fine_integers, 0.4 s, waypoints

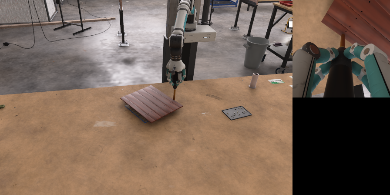R 710 -250 172, -1 5 -100, -97 -22 0, 26, tips 0 -21 146, 20 -7 146, 11 18 146, -13 16 146, -20 -7 146. Base. Camera 1864 -585 864, -82 11 -56, 14 99 0
70956,-25045,17152,-24307,19357,680,2633,0,-2127,14596,2022,-689,14625,1120,1809,14593,-1298,1643,14560,-2000,-657,14579,0,0,0

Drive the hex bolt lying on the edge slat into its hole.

70609,-24906,15630,-24319,19348,945,1124,0,342,13120,-1251,389,12245,-738,-998,12295,676,-930,12287,1102,418,12298,-6,-4,0
